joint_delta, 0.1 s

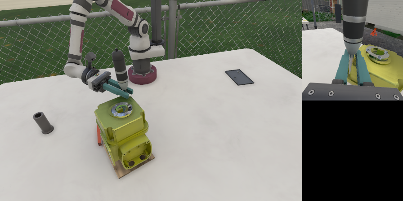R joints 50 45 109 45 104 -6, 406 -115 209, 65 74 -15, 75 -66 0, 15. Camera 866 -125 561, -74 15 -65, 22 97 -4

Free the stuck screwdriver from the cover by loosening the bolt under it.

R487538403397572512499
